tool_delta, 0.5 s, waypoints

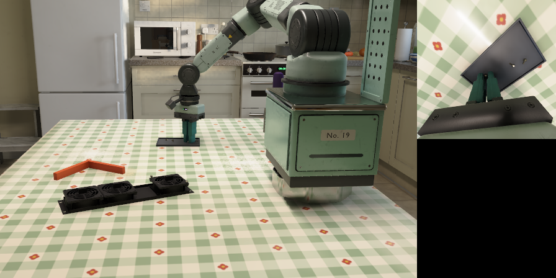R -61 383 1463, 0 100 1, -86 0 52, 10. Camera 400, 0 25 97, 100 -1 0

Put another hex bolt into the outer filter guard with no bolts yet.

R519500487500501500512
